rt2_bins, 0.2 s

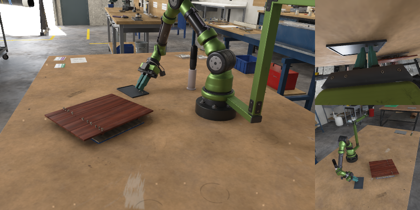R 270 -293 26, 55 39 -74, -57 82 0, 11. Camera 472 911 459, -22 -89 -40, -97 23 2

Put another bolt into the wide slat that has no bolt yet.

0 128 128 125 128 128 128 225
